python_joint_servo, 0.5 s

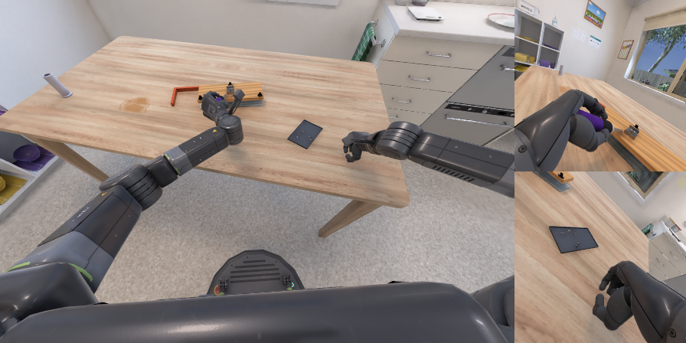R joints 76 75 -90 116 44 -55 63, 471 -352 57, 0 1 -100, 99 -12 0, 1, tips 17 36 106, 18 59 108, 7 44 74, -10 40 66, -21 39 60. L joints 61 13 -69 70 -26 -76 148, 720 105 130, 89 -16 -42, -31 -89 -32, 19, tips 13 -28 123, 24 -58 124, 7 -66 125, -11 -44 56, -22 -42 51. Torso joints 243. Base. Head -3 53. Camera 108 -6 557, 53 -3 -85, -6 -100 0
right.servo_j([1.335, 1.311, -1.563, 2.019, 0.773, -0.964, 1.108])
right.gripper.move(0.001)
right.move_thumb(0.017, 0.036, 0.106)
right.move_index(0.018, 0.059, 0.108)
right.move_middle(0.007, 0.044, 0.074)
right.move_ring(-0.010, 0.040, 0.066)
right.move_little(-0.021, 0.039, 0.060)
left.servo_j([1.066, 0.222, -1.212, 1.221, -0.462, -1.325, 2.585])
left.gripper.move(0.019)
left.move_thumb(0.013, -0.028, 0.123)
left.move_index(0.024, -0.058, 0.124)
left.move_middle(0.007, -0.066, 0.125)
left.move_ring(-0.011, -0.044, 0.056)
left.move_little(-0.022, -0.042, 0.051)
torso.move(0.243)
base.move(0.000, 0.000, 0.000)
head.move(-0.059, 0.922)

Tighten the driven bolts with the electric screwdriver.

right.servo_j([1.335, 1.313, -1.563, 2.021, 0.772, -0.963, 1.109])
right.move_thumb(0.017, 0.035, 0.106)
right.move_middle(0.006, 0.044, 0.074)
left.servo_j([1.193, 0.377, -1.261, 1.457, -0.218, -1.287, 2.119])
left.gripper.move(0.004)
left.move_thumb(0.008, -0.048, 0.116)
left.move_index(0.023, -0.056, 0.124)
left.move_middle(0.006, -0.049, 0.117)
left.move_ring(-0.010, -0.044, 0.056)
left.move_little(-0.021, -0.041, 0.051)
